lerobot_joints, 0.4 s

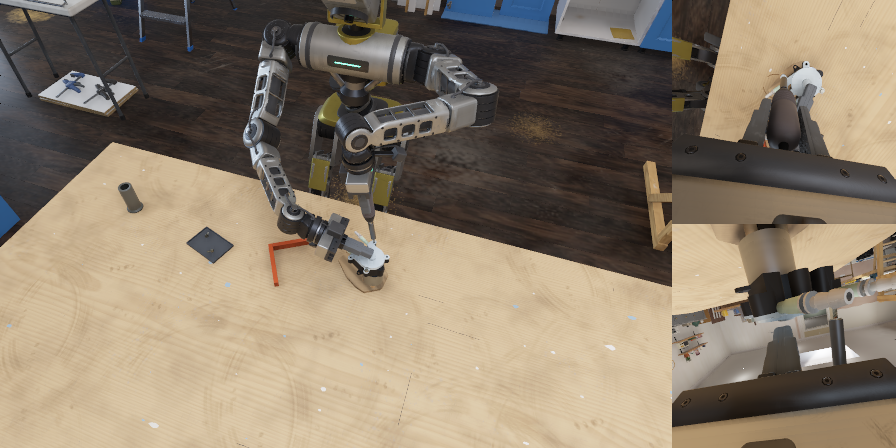R joints 57 -3 -61 45 -59 49 -83, 529 191 119, 0 97 -26, -100 0 0, 0. L joints 107 29 -99 83 -77 102 -29, 483 169 248, -8 16 -98, 99 16 -6, 32. Torso joints 370. Base. Camera 1172 332 1002, -61 -21 -76, -32 95 -1
{"right_j1.pos": 57.3, "right_j2.pos": -3.2, "right_j3.pos": -61.5, "right_j4.pos": 44.5, "right_j5.pos": -59.1, "right_j6.pos": 48.9, "right_j7.pos": -83.0, "right_grip.pos": 0, "left_j1.pos": 107.3, "left_j2.pos": 29.4, "left_j3.pos": -99.0, "left_j4.pos": 82.6, "left_j5.pos": -77.1, "left_j6.pos": 101.7, "left_j7.pos": -29.1, "left_grip.pos": 29, "t1.pos": 369.8, "forward.pos": 0.0, "left.pos": 0.0, "turn_left.pos": 0.0}

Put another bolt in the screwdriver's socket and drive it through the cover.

{"right_j1.pos": 56.7, "right_j2.pos": -3.7, "right_j3.pos": -61.2, "right_j4.pos": 43.3, "right_j5.pos": -58.8, "right_j6.pos": 49.3, "right_j7.pos": -84.5, "right_grip.pos": 0, "left_j1.pos": 106.7, "left_j2.pos": 29.4, "left_j3.pos": -99.2, "left_j4.pos": 82.4, "left_j5.pos": -77.5, "left_j6.pos": 101.2, "left_j7.pos": -29.2, "left_grip.pos": 20, "t1.pos": 369.9, "forward.pos": 0.0, "left.pos": 0.0, "turn_left.pos": 0.0}
